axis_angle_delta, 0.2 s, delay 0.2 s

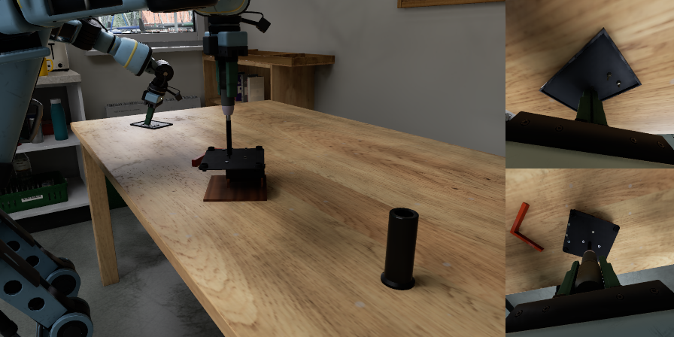R 456 -259 230, 0 0 -100, 0 -100 0, 35. L 495 548 18, -32 20 -93, -53 -84 0, 2. Base. Camera 50 -1098 356, 46 83 -31, 87 -49 -2

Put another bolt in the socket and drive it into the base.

right position: -0.1 0.0 -0.3; gripper: 0.0
left position: -0.2 -1.7 2.3; rotation: -0.88 0.10 -0.47 2.2; gripper: 0.0
